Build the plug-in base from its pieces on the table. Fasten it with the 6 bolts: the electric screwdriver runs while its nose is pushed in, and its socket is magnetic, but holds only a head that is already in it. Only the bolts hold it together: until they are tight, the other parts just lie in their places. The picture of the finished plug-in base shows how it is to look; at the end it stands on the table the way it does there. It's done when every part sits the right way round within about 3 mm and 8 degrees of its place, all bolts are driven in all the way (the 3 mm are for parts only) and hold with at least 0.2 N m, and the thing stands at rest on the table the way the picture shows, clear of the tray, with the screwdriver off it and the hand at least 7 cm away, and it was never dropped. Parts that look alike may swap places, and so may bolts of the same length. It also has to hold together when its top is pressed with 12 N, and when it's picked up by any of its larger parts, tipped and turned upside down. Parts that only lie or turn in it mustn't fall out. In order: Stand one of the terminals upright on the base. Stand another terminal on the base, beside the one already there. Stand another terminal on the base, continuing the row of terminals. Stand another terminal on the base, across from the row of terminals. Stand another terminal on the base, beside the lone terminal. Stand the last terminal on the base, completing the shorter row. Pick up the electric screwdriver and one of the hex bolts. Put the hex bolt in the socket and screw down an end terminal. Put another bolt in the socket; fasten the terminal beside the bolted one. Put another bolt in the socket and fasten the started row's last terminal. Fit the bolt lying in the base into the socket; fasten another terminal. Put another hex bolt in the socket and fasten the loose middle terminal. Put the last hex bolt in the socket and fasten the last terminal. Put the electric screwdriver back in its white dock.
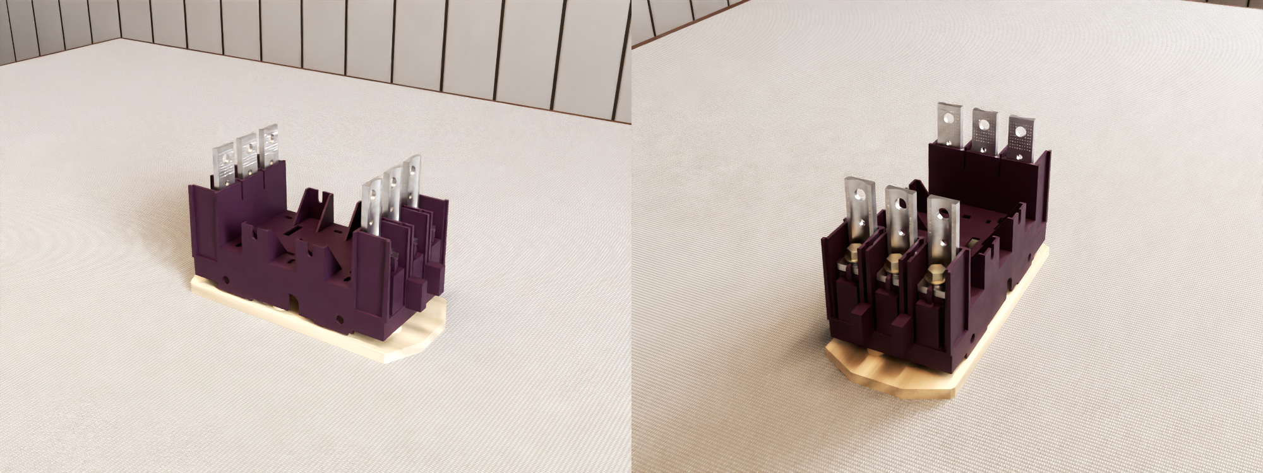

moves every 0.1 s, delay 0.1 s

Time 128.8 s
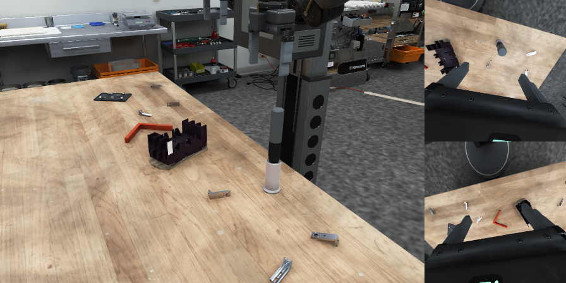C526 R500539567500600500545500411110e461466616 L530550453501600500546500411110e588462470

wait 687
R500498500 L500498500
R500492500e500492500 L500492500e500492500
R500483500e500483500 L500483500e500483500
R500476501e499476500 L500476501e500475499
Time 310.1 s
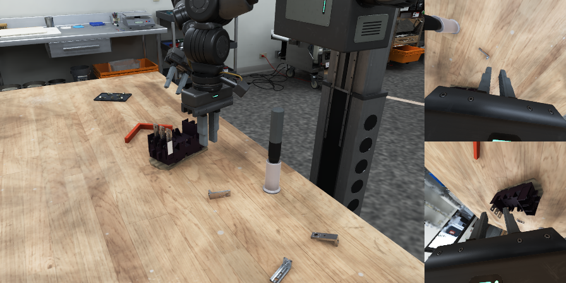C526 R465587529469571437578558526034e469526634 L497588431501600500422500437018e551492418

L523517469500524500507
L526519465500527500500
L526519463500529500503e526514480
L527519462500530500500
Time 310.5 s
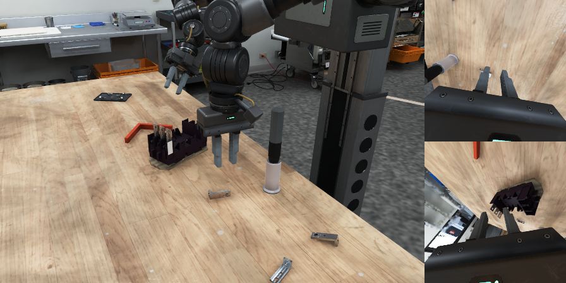C526 R465587529469571437578558526034e469526634 L508596417500600500404500471028e560495410

L528520462500529500503e528518481
L527519463500529501500e528518483
L529520463500529500503e527518485
L528518464499529500500
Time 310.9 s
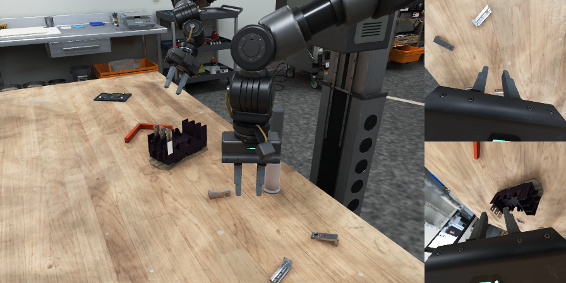C526 R465587529469571437578558526034e469526634 L519604401500600500401500513034e572503403

L528518464499530500500e523514489
L524519468500527500500
L522522471500523500500
L517522478500519500500e510516497
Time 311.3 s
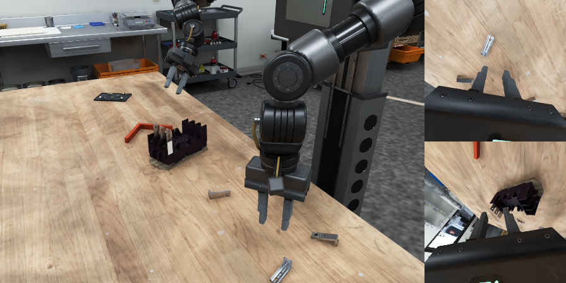C526 R465587529468571437578558526034e469526634 L530613387500600500414500551034e579508400

Re501499500 L513519484500514501500
L508515491500508500500e504511500
L504510495499504500500
hold
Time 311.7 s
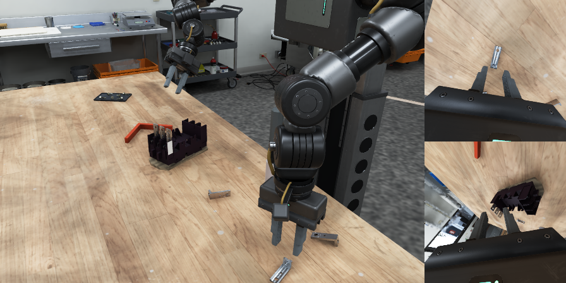C526 R465588529469571437578558526034e469526633 L534620382501600500422500563034e581513399

L499501500
hold
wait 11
L500501500
L500504500
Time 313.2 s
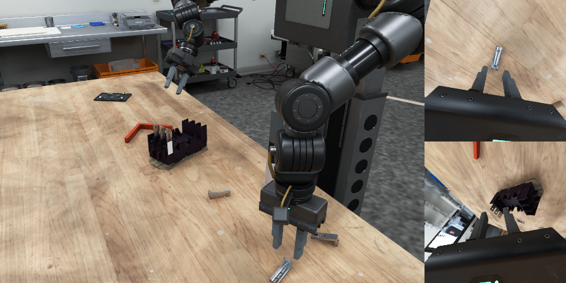C526 R465587529468571437578558526034e469526633 L534620382500600500422500563034e581514399

L500508500e502510500
L501512501
L501515501
L500515500
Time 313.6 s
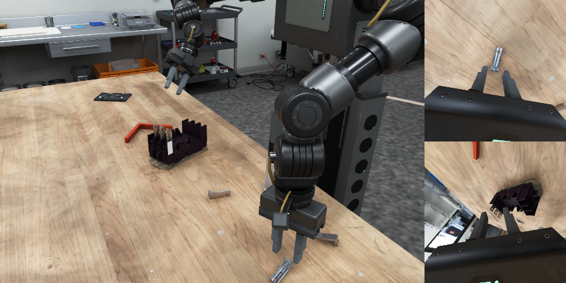C526 R465587529468571437578558526034e468526633 L534624382500600500422500563034e580518399

L501515501
L501512501
L500509500
L500506500
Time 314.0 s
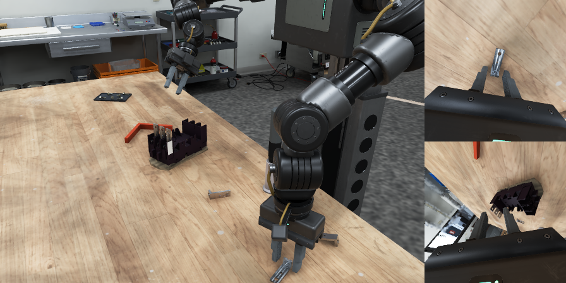C526 R465587529468571437578558526034e468526633 L534630383500600500422500563034e579522400

L500503500
hold
hold
L500500501500500500466
hold
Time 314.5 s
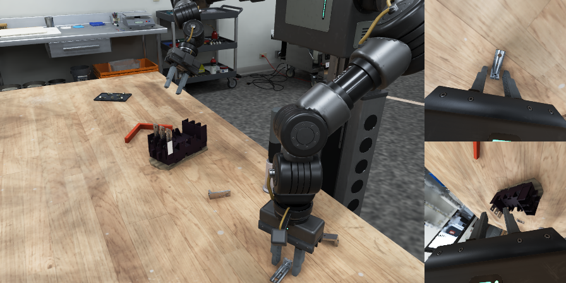C526 R465587529468571437578558526034e468526633 L534631383500600500422500563034e579522401

hold
hold
hold
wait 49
R501500497499500498500 L500497500
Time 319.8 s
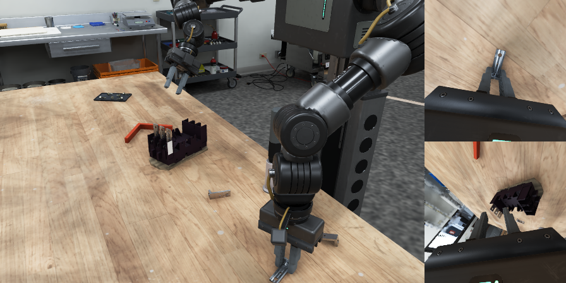C526 R465587529468571437578558526034e468526633 L534631383500600500422500563017e579522401

R502500494499501495500 L500493500
R503499489498502490500 L498487502500502501500
R504498483496503486503 L496483506500504502500
R505498476496504481500 L492479513500509504500
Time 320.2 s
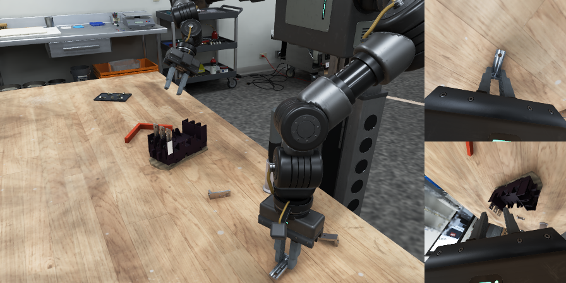C526 R466587524476572435585548522034e467526630 L533627384499600500424499565017e581519399

R506496471495505477496 L487477521500513505500
R507495467495505474500 L483478529500518507500
R509497467496505473492 L480481535499522509500
R509497468497506473500 L476482539498525511500
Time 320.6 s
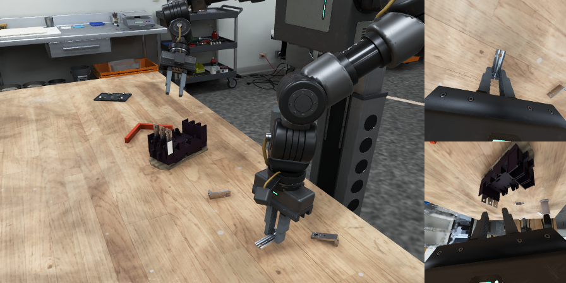C526 R469586511498573431598515513029e466527620 L527618395489599500443493582017e585513398

R508496468498506473500e498504473 L474483541497527511500
R507496467498505473500 L473483543496527511500
R507495467498505473497 L472483544495526511500e493491502
R508496467500505472500 L472482544494526512500
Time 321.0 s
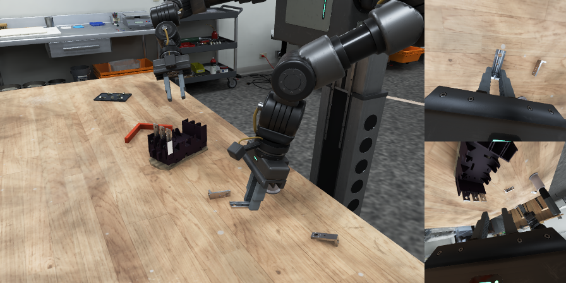C526 R473584497521567429597475505026e465530608 L515610413473596502480493598017e584510398

R507496466501504472500 L472482544493526512500
R508497466501504473500 L474483544491526512500
R509496467501503474500 L474481544490526512500e482493507
R510499470502503477500 L474481544489525512500
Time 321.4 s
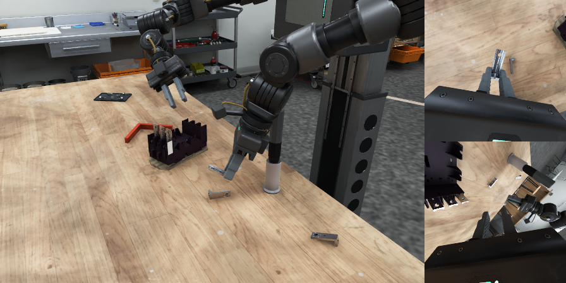C526 R476582482542555428579439499026e468535592 L504603432458591503519505598017e577507400

R509500472502502482503 L473481544489524512500
R509502477502501487500 L475482544488523512500
R508503481501501492496 L477483542487522512500e474495513
R506504488500501496500 L480485535489518510500
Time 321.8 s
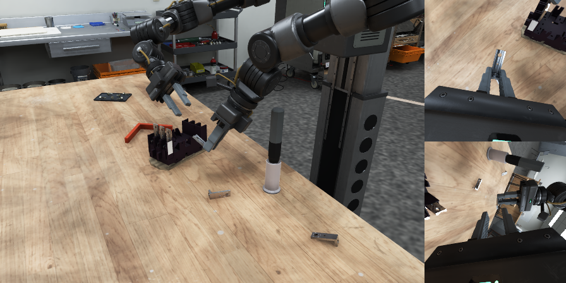C526 R480583472551547429564423495029e472537578 L493595450444583504548528583017e567505405

R505503493 L483488528491514508500
R503502497500500500505 L489492521493510506500
L493494514495507504500
L497496506
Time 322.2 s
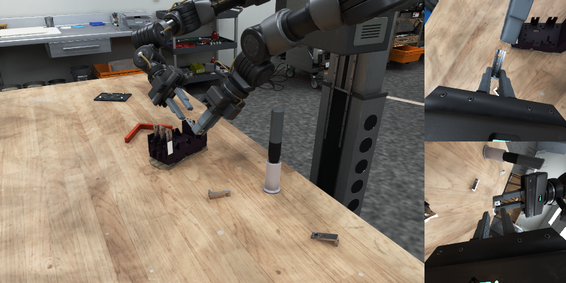C526 R481584470552547428563423495024e473537576 L488592460437578505557542570017e561505409

R500500500
hold
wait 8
R500501500
R501502498
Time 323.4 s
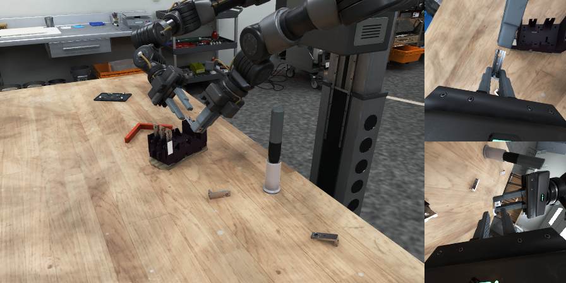C526 R481584470552547428563423495024e473537576 L488591460437578505558542570017e561505409

R503503496
R505504494
R506505493
R506505492
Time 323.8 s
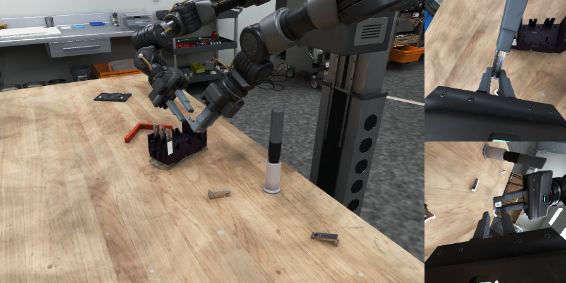C526 R482585468552547428563423495024e474538574 L488591460437578505558542570017e561504409

R504504494
R503502496
R502501498 L500500501
hold
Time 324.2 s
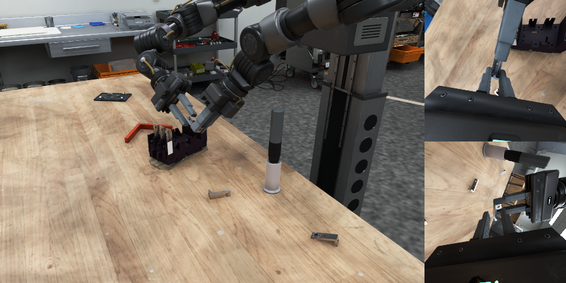C526 R484587466552547428563423495024e475539572 L488591460437578505558542570017e561505409

hold
R500500501500500500476
hold
hold
hold
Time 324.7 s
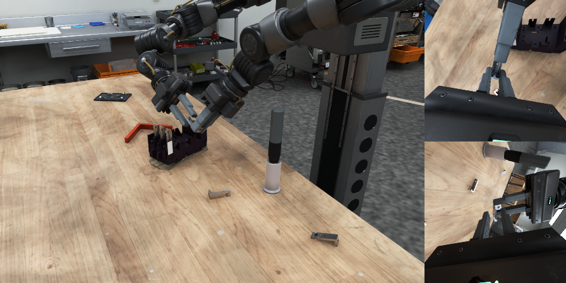C526 R484587466552547428563423495013e475539572 L488591460437578505558542570017e560505409

hold
hold
L500500500500500500517
hold
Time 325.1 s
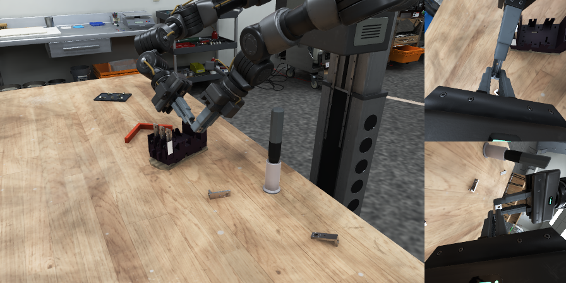C526 R484587466552547428563423495004e475539572 L488591460437578505558542570017e561505409

hold
hold
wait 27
L503496500
L506492499
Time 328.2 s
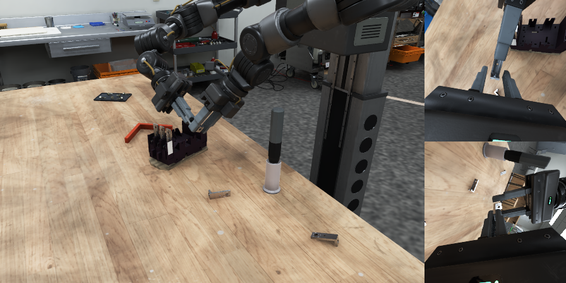C526 R484587466552547428563423495004e475539572 L488591460437578505558542570034e561504409

L510488499
L513487498
R500499501500500501500 L515486494500499498500
R501500503501499503500 L517488490501499495500
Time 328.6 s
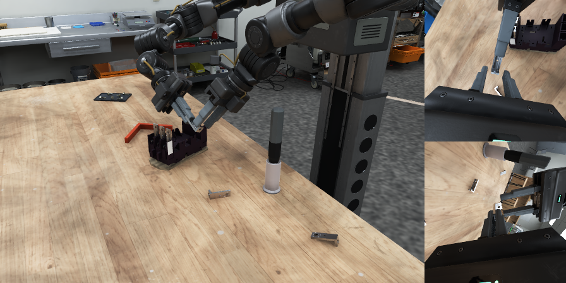C526 R484587466552547428563423495004e475539572 L492586459437578505558542570034e565500407

R501500507501497508500 L519493482502497492500
R501500511502495512500 L522498476502496489500
R502499516503492517500 L525502468502495485500e517483494
R502499520504489521500 L527504461502493483500
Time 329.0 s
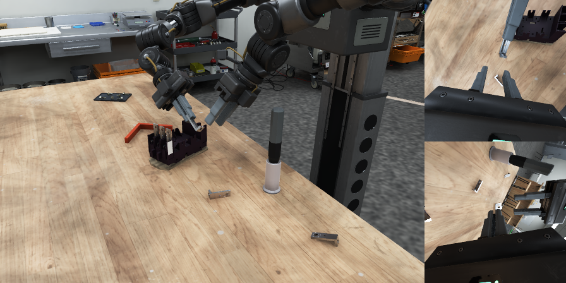C526 R484587469549555432573432497004e472535575 L501584451448585505559532574034e572494404

R502499523505486523500 L529504458502492481500
R502500526506484524500 L531505458502492481500e517498494
R502499527507482524500 L532507459501492482500
R502499527508482523500 L533510460500493483500
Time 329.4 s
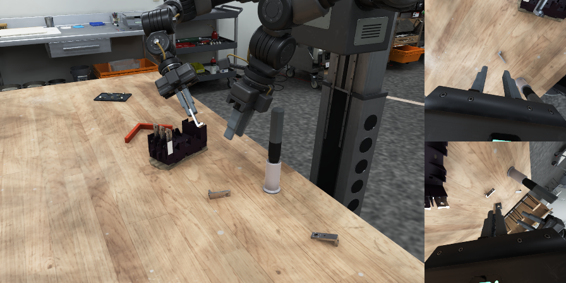C526 R485587479539575446591461511004e469523577 L513586433471596503557514581034e580492401

R502497527508481522500 L534513464500494486500e513508494
R503498527509480521500 L537517468499495489500e519516491
R503497527510478520500 L540520472499496492500
R503497526511478519500e506465484 L540523476499497494500
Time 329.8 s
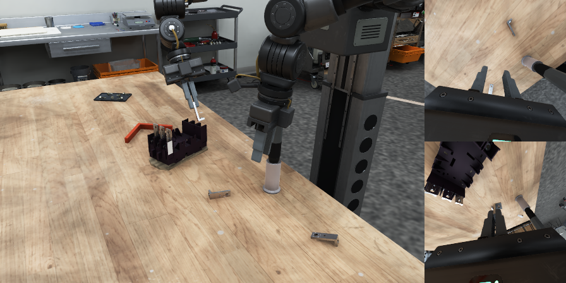C526 R486586491525590465593488535004e469509574 L528592419490599501551504586034e588496397

R502498527512478517500 L540524478500498496500e530521491
R502499526513478515500 L539525481500499497500
R502502524512480513500 L539526481499499497500
R501503521511483511500 L538525482499499497500
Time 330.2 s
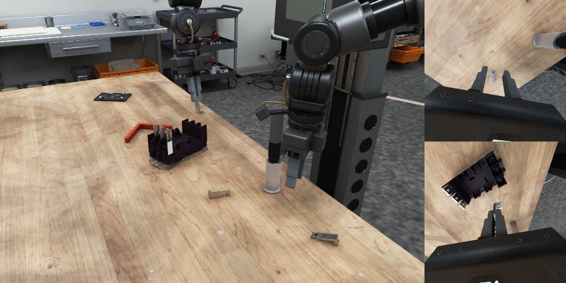C526 R487586502509599487578501562004e472497567 L545602410496600501549501587034e601504394

R500505516509487508500 L535525483500499497500
R500506511506491505500 L531525485500499498500e525518499
R500507507504495502500 L525523488
R500506503 L519520491499499499500
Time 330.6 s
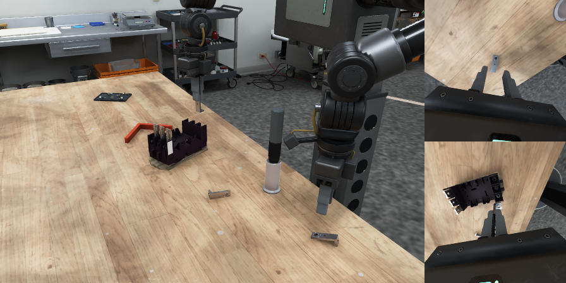C526 R487588508500600499566501575004e474496563 L560613403499600501548500588034e611511393

R500503501 L510515494
R500502501 L504512498500500499500
L501507500
hold
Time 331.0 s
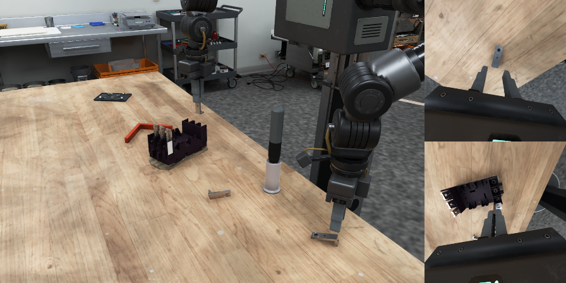C526 R487590509500600501566500576004e474497563 L563619401500600501548499588034e611513394

hold
L500499500
hold
hold
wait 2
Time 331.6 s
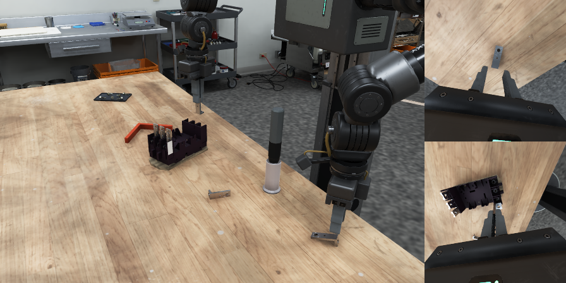C526 R487590509500600500566500575004e474497563 L563620400500600501548499588034e611513394

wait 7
R500502500
R500504499
R501506499
R501508500500500501500
R500510501
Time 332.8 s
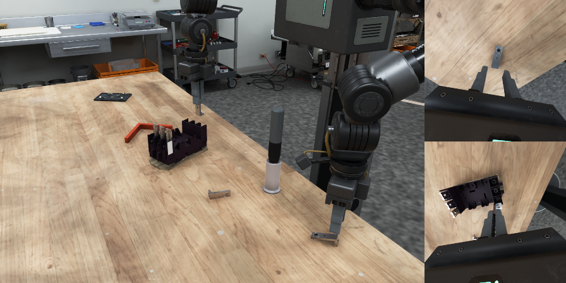C526 R487592508500600500566500575004e475498562 L563620400500600501548499588034e611513394

R500511501
R500510501499500500500
R500509501
R500507500
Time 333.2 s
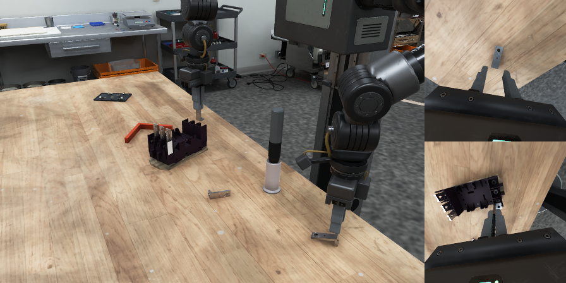C526 R487596509499600500566501576004e474502562 L563620400500600501548499588034e611513394

R500505500
hold
hold
hold
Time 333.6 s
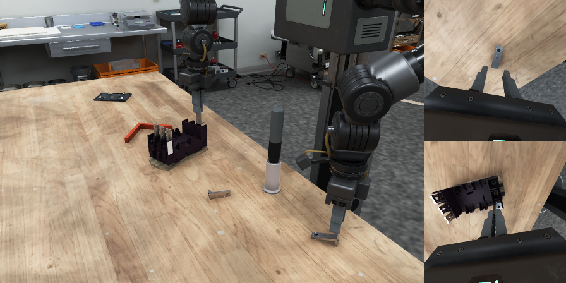C526 R487598509499600500566501575004e474503562 L563620400500600501548499588034e611513394

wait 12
R500500500
R500501500
R500502500
R500504500
R500505500
R500505500
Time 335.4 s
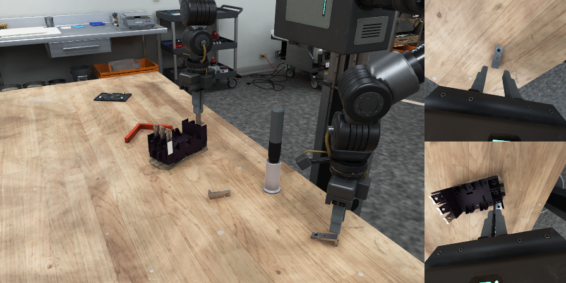C526 R487599509499600500566501575004e474504562 L563620400500600501548499588034e611513394

R500505500
R500505500
R500504500
R499504500
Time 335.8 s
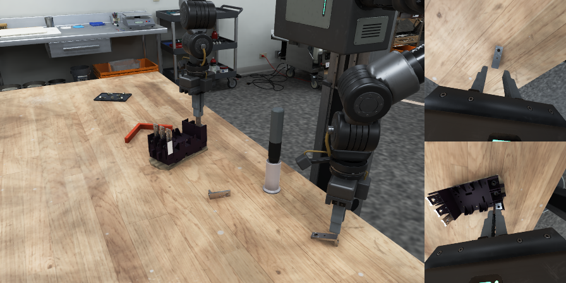C526 R487601508499600500566501575004e475505561 L563620400500600501548499588034e611513394

R499505500
R499505499
R500504499
R500505499
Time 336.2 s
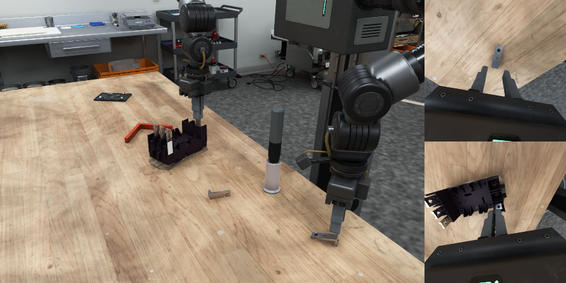C526 R487603508500600500566500575004e475507561 L563620401500600500548499588034e611513394

R500506499
R499505500
R500505500
R500504500
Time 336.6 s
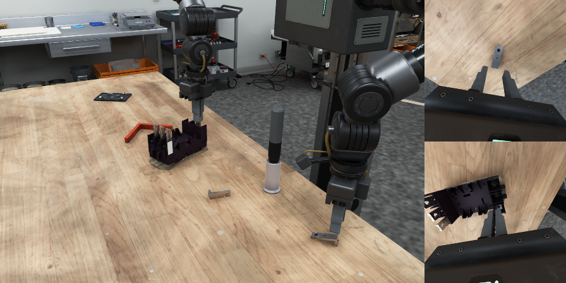C526 R487606508499600500566500575004e475508561 L563620401500600500548499588034e611513394

R500500500500500500500
hold
hold
hold
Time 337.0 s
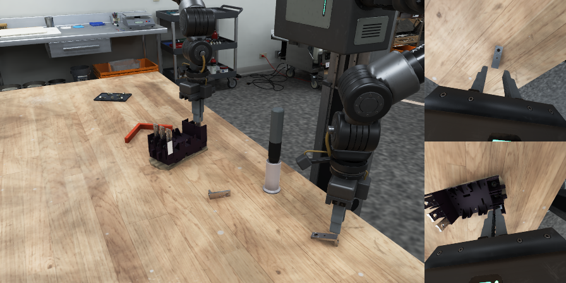C526 R487606508500600500566500575004e475508561 L563620400500600501548499588034e611513394

hold
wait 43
R500500500500500500514
hold
hold
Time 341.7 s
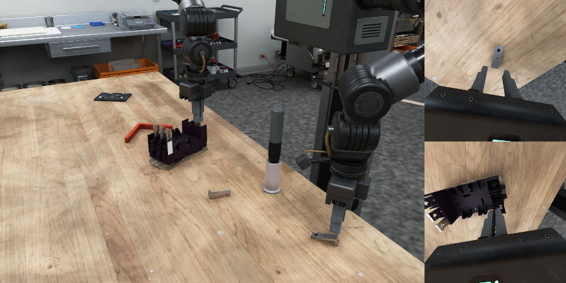C526 R487606508500600500566500575009e475508561 L563620400500600501548499588034e611513394

hold
R500500500
hold
R500498500 L500501500
R500495500 L500504501
R500491500 L500508501
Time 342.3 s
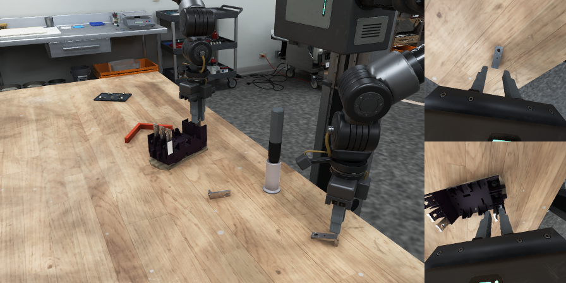C526 R487605508500600500566500575018e475508561 L563620400500600501547499588034e611513394

R500486500 L499513501
R501483500 L499516501
R501482500 L499517500
R500485500 L500516500
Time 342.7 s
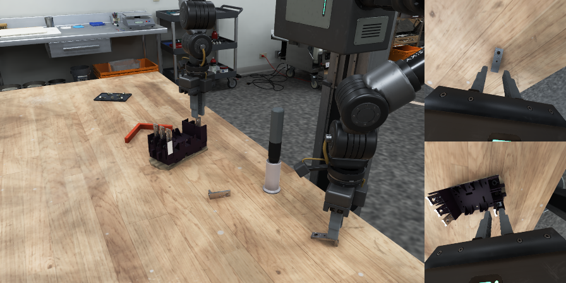C526 R487599508499600500566500575018e475503561 L563626401501600501547499588034e608517394

R500489501 L500513500
R499494501 L500509501
L499506500
L500503500
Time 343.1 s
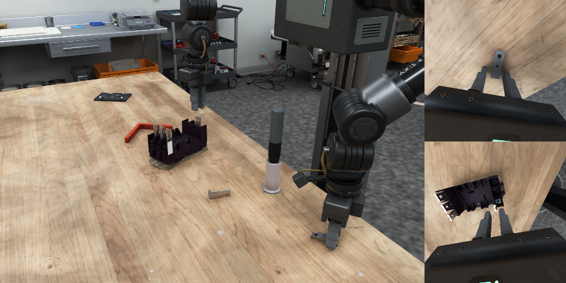C526 R487595508499600500566500575018e474501562 L563631401501600501548499588034e606519394

R500500500
L500500501
L500500501500500500466
hold
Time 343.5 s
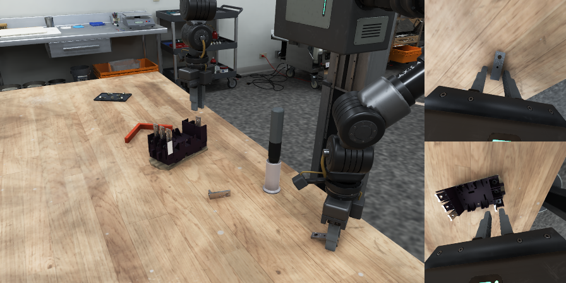C526 R487595508500600500566500575018e474501562 L563632401500600500548499588034e606519394

hold
hold
L500500500
hold
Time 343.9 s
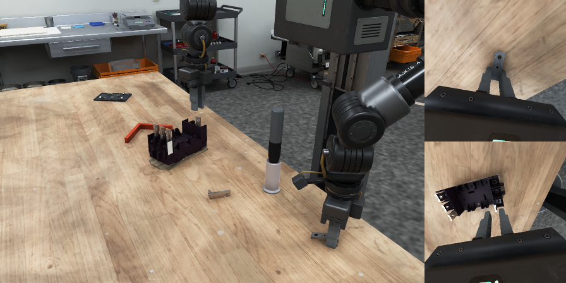C526 R487595508500600500566500575018e474501562 L563632401500600501548499588017e606519394

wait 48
R500499500499499499500 L500498500
R500499497498498498500 L500495500
R501498494497496496500 L499491501
R502496491495493492500 L496486504502500500500
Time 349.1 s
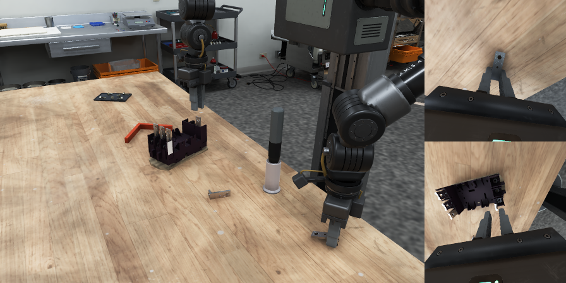C526 R487595507503600498563500577018e474502563 L563630401500600501548499588017e607518394

R502494487492490489504 L491482507504501500500
R501492483489488487500 L483479512507501500500
R502490480486486485500 L476478517511502500500
R502490478484485484500 L468479523514502500500
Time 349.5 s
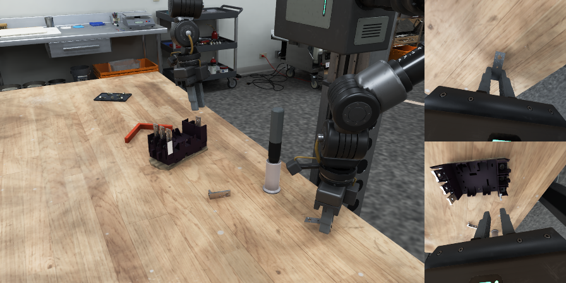C526 R488591500522596485549502587022e471504568 L556621406500599511549491587017e605515394

R503489477483484484500 L462481527517502501500e472495503
R503489477482485485500 L460483529518503501500
R503489477480486485500 L460483530519503502500
R502488477479487486500 L460482532519502502500
